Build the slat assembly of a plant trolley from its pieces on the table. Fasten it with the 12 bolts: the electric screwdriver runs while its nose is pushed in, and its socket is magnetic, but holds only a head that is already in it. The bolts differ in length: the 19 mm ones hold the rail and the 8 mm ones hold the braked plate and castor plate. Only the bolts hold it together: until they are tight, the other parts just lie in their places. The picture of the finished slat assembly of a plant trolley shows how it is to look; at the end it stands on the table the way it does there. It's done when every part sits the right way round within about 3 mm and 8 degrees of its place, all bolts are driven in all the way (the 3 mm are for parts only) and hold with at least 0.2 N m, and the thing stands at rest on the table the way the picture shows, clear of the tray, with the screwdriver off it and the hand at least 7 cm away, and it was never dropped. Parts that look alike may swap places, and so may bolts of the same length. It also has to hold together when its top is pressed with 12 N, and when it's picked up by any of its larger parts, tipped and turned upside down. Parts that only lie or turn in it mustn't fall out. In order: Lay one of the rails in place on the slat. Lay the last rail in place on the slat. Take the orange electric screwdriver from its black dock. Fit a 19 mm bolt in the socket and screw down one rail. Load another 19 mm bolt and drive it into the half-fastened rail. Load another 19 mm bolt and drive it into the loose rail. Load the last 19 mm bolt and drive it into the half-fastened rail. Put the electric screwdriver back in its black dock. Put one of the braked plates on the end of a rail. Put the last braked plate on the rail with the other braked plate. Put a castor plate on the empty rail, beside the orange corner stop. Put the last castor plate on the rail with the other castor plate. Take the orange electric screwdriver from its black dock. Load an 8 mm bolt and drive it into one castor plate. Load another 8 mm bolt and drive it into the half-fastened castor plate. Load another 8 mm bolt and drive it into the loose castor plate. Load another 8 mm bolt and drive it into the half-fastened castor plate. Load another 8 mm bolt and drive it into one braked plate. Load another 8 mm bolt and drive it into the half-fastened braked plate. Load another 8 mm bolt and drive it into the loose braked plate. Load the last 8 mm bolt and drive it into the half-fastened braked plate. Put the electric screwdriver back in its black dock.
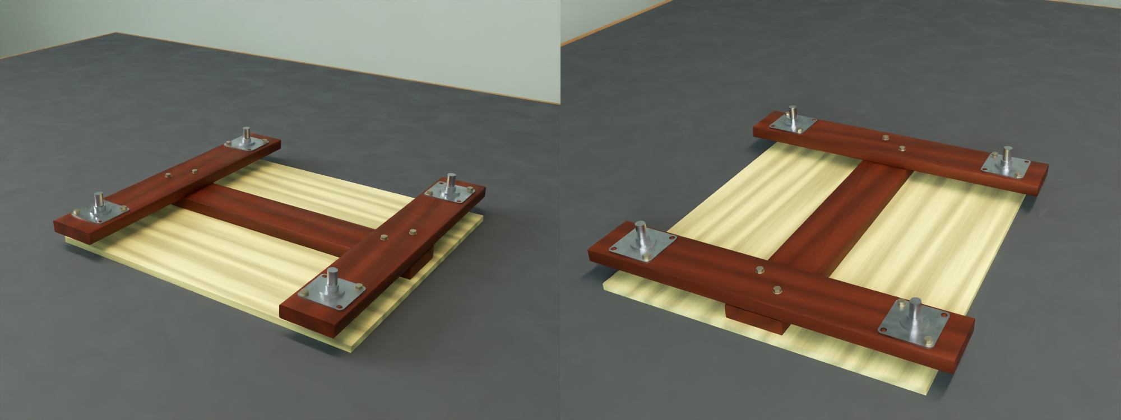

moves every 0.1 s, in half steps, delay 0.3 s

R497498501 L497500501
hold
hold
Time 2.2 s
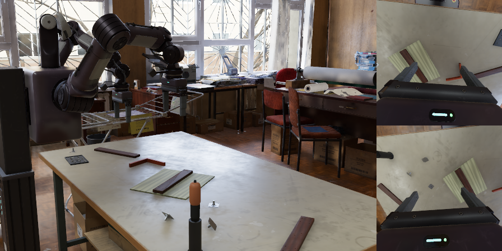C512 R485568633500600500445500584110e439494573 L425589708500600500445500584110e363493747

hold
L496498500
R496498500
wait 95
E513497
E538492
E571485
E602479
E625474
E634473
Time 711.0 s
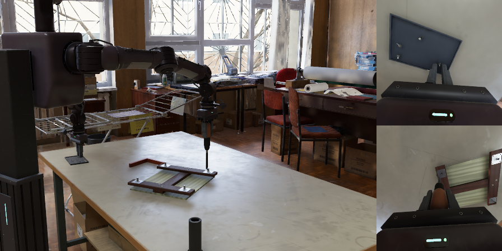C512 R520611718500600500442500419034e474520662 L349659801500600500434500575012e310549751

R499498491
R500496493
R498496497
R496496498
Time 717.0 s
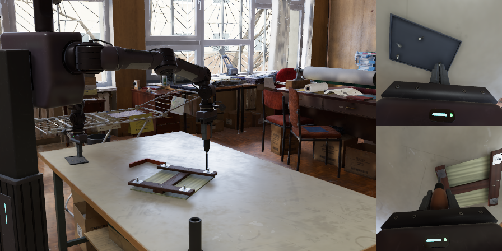C512 R520613718500600500442500419034e474521662 L349659801500600500433500575002e311549751

L504480495502506499500
R497508495 L507470493502514499500
L517466486498530497500
L529472475497548495500
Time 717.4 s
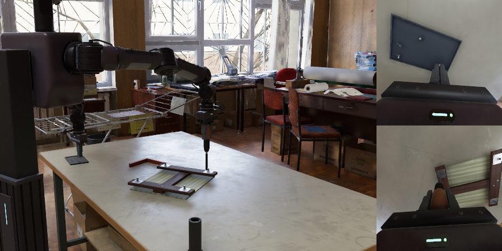C512 R520613718500600500442500419034e474521662 L349658801500600500433500575002e310549751

L537480466497566492500
L545486460497580490500
L550488460499586488500e513484508
L550490460501588487500
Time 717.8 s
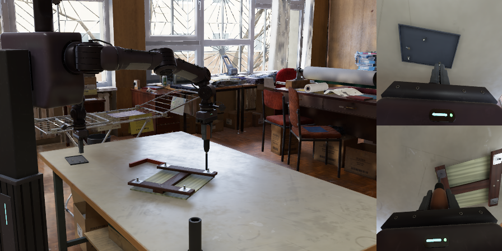C512 R520613718501600500442500419034e474521662 L353652798503600499453502588002e306545752

L551490461504588485500
R497508495 L549490458504588485500
L547490459506588484500
L547490459507588483500
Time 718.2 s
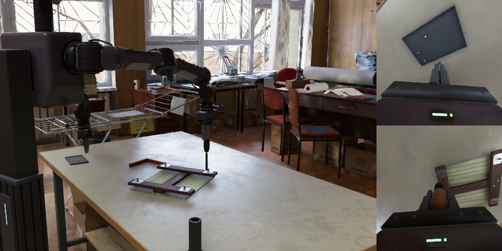C512 R520613718500600500442500419034e474521662 L363650789509599494516504599002e307542754

L549488458509586481500
L549488458509586481500e523486508
L549488458511586480500
L550488460512586479500
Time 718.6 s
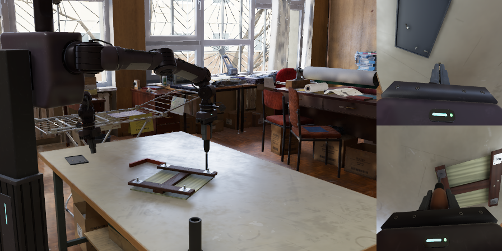C512 R520614718500600500442500419034e474521662 L374648781516598490575495566002e309540755

L549490458514586478500
L547490459515584477500
L550488460516584474500
L550488460517584473500e533484506
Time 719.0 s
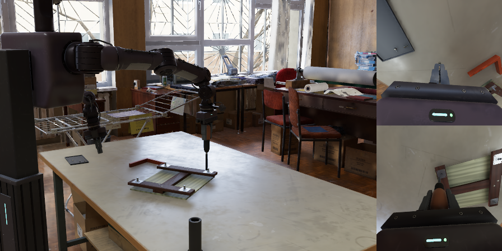C512 R520614718500600500442500419034e474521662 L385645772522596485597478504002e312537756

R495508493 L550490457520582473500
L549490458522582472500
L549492458524582471500
L548492461525580470500
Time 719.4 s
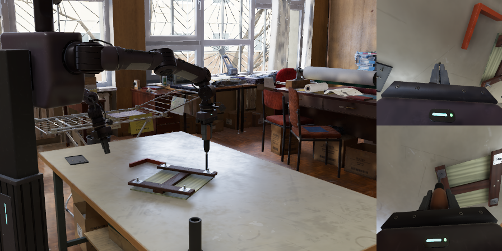C512 R520614718500600500442500419034e474521662 L396643763529594480573465442002e318534757

L548492461525580470500
L550490460527580469500
L548488461525572470500
L545486463525564473500
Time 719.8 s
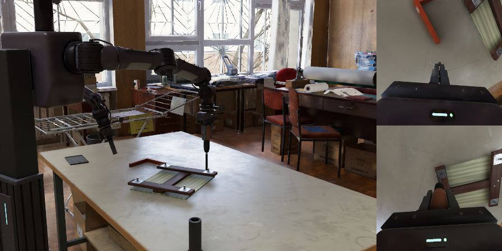C512 R520614718500600500442500419034e474521662 L408642754535590476515469406002e324532758

R495508493 L540482469519550479500
L530480474512532486500
L522482482506516491500
L510488490
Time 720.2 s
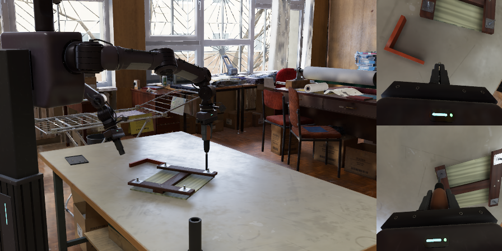C512 R520614718500600500442500419034e474521662 L417640746540587472462488408002e332529758

L504492495
hold
hold
R495508496
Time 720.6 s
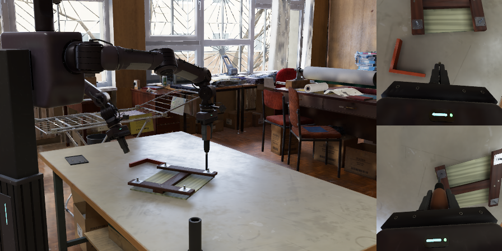C512 R520614718500600501442501419034e474521662 L424636741543585471443500418002e335527758

hold
hold
L499500498501502502500
hold
